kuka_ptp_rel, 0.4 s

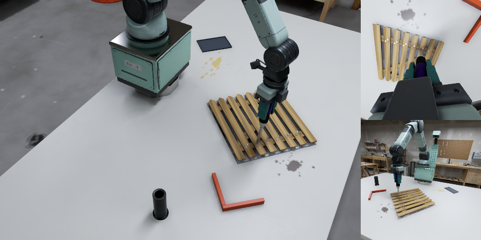R joints 4 43 -5 98 5 40 5, 504 -102 172, -1 0 -100, -29 -96 0, 29. Camera 681 -920 958, -36 59 -72, 85 52 0

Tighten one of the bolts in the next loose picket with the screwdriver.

PTP_REL {A1 0.08, A2 0.20, A3 0.03, A4 0.13, A5 0.02, A6 -0.33, A7 -0.08}
GRIP(0.0)
